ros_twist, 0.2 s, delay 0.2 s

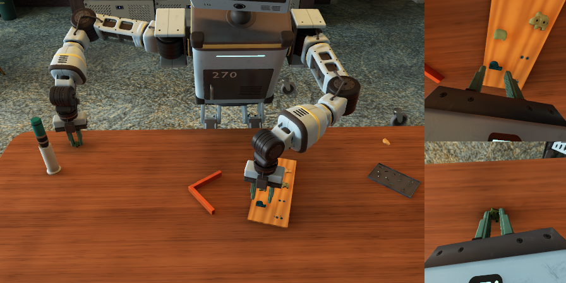R 249 -624 12, 0 0 -100, -19 98 0, 19. L 579 46 48, 0 0 -100, 31 95 0, 41. Base. Camera 1353 -120 893, -78 1 -63, 2 100 0

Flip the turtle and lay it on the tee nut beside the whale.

right_twist: {linear: {x: 0.000, y: 0.000, z: 0.000}, angular: {x: 0.00, y: 0.00, z: 0.00}}
right_gripper: {position: 0.013}
left_twist: {linear: {x: 0.001, y: 0.002, z: 0.008}, angular: {x: 0.00, y: 0.00, z: 0.00}}
left_gripper: {position: 0.041}
cmd_vel: {linear: {x: 0.000, y: 0.000}, angular: {z: 0.00}}
